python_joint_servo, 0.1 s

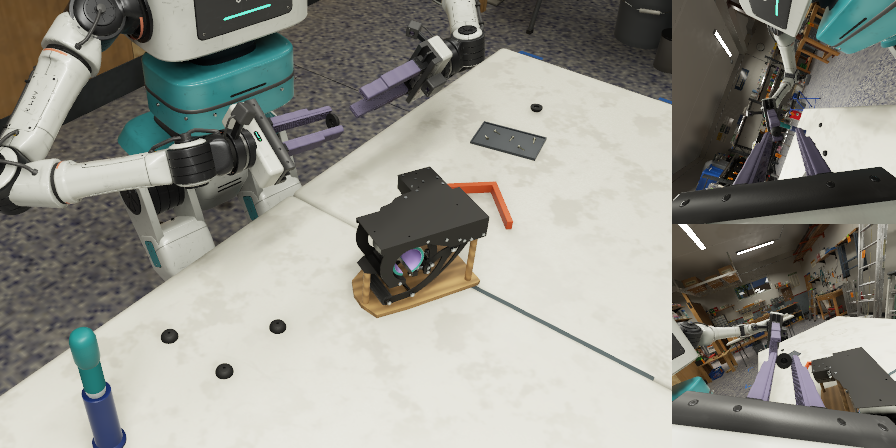R joints 40 53 -43 114 -48 48 -34, 404 -25 283, 0 99 -13, 87 -6 -50, 28. L joints 42 67 -51 117 154 -47 36, 381 72 279, 0 -100 -9, -50 8 -86, 44. Torso joints 330. Base. Camera 1258 -737 971, -59 51 -63, 64 77 2
right.servo_j([0.704, 0.921, -0.754, 1.992, -0.835, 0.842, -0.593])
right.gripper.move(0.028)
left.servo_j([0.728, 1.171, -0.897, 2.034, 2.684, -0.822, 0.629])
left.gripper.move(0.044)
torso.move(0.330)
base.move(0.000, 0.000, 0.000)

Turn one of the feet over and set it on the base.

right.servo_j([0.895, 0.894, -0.864, 1.935, -0.972, 0.908, -0.417])
right.gripper.move(0.025)
left.servo_j([0.704, 1.301, -0.852, 2.018, 2.659, -0.939, 0.649])
base.move(0.000, 0.000, -0.001)
